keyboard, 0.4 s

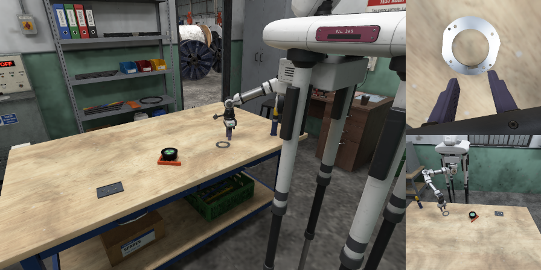R 147 623 1307, 0 100 0, -12 0 99, 40. Base. Camera 678, -1 42 91, 100 2 0

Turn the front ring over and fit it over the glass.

> f5 s1 x4
